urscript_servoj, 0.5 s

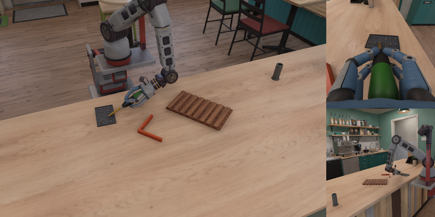R joints -22 47 121 -63 68 -103, 720 -54 61, 0 -90 -44, -100 -1 2, 6, tips 20 -10 145, 18 13 146, -18 12 145, -18 -11 145. Torso joints 355. Base. Camera 1757 -284 928, -70 28 -66, 38 93 0
servoj([-0.3866, 0.8254, 2.1154, -1.1054, 1.1952, -1.7994])
rq_move(242)
set_thumb([0.020, -0.010, 0.145])
set_index([0.018, 0.013, 0.146])
set_middle([-0.018, 0.012, 0.145])
set_ring([-0.018, -0.011, 0.145])
set_torso([0.355])
set_base([0.000, 0.000, 0.0000])

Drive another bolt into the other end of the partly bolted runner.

servoj([-0.3601, 0.8181, 2.1321, -1.1337, 1.1850, -1.7929])
rq_move(255)
set_thumb([0.019, 0.003, 0.139])
set_index([0.018, -0.010, 0.134])
set_middle([-0.018, -0.006, 0.136])
set_ring([-0.018, 0.009, 0.136])
